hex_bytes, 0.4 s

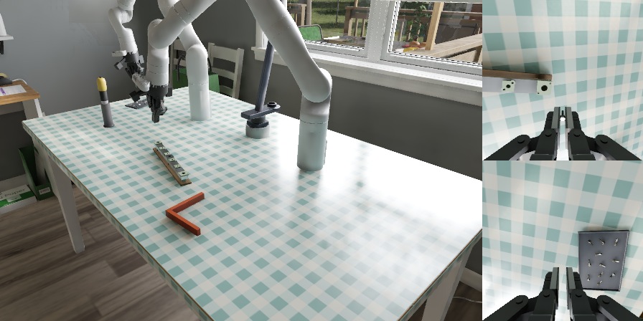R -508 440 1771, 14 99 -2, -77 12 63, 8. L -317 441 1272, -19 95 24, -58 -30 76, 5. Camera 1339, 0 44 90, 100 1 0

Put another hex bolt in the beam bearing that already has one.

568AE193274F89BB54E4F7A372D8EB97F862CC3FFF
